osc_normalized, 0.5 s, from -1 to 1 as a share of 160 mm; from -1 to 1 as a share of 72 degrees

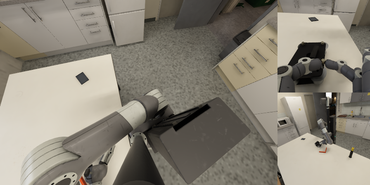R 36 399 88, 89 -24 -39, -26 -97 -1, 7, tips 0 -17 158, 30 105 172, 0 13 160, -30 95 176. Base. Head -30 68. Camera -11 129 758, 32 -19 -93, -50 -87 0

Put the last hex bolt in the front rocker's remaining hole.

[0.021, 0.071, -0.070, 0.000, 0.000, 0.000, 1.00, 0.000, 0.000, 0.000, 0.000, 0.000, 0.000, 0.000, 0.000, 0.000, 0.000, 0.000, 0.000, 0.000, 0.000, 0.000, 0.000, 0.000]
